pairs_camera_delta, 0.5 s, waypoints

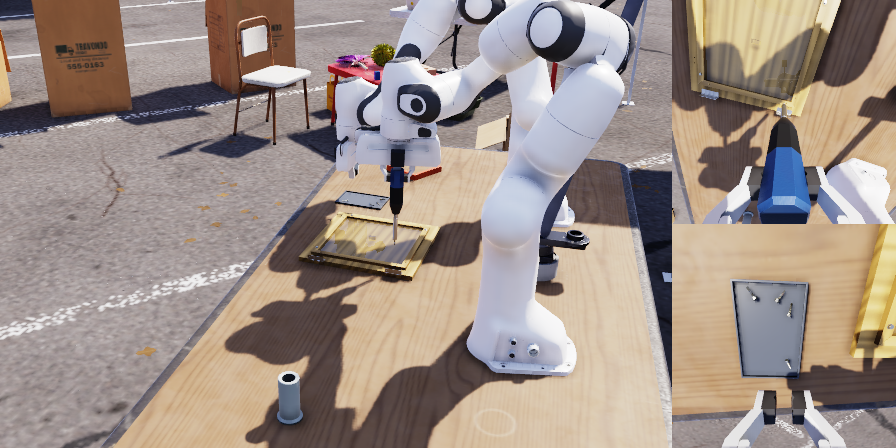R 53 -156 2217, 6 92 39, -34 38 -86, 13. L 147 -114 1761, 0 90 44, 99 5 -9, 32. Camera 901, 0 -90 -43

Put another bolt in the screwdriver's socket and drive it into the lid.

R: position x=-11 y=+33 z=+14 rotation rx=+1.8 ry=-21.2 rz=-5.8 | L: position x=+6 y=+39 z=+3 rotation rx=-0.8 ry=+0.5 rz=-0.4 grip=-32
